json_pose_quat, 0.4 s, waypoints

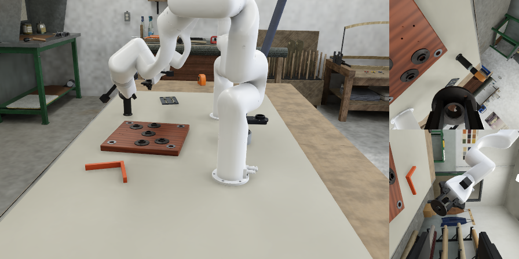R 421 -156 243, 19 98 4, 1 -4 100, 60. L 470 36 220, 13 -83 -55, 70 -31 65, 26. Camera 164 1414 565, 2 -94 -34, -100 -3 2
{"right": {"position": [0.421, -0.156, 0.243], "rotation": [0.060, 0.071, 0.689, 0.718], "gripper": 0.060}, "left": {"position": [0.470, 0.036, 0.220], "rotation": [0.460, 0.801, 0.362, -0.126], "gripper": 0.026}}

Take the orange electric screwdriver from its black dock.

{"right": {"position": [0.391, -0.231, 0.213], "rotation": [-0.044, 0.266, 0.654, 0.707]}, "left": {"position": [0.479, 0.018, 0.176], "rotation": [0.273, 0.836, 0.470, -0.077], "gripper": 0.017}}
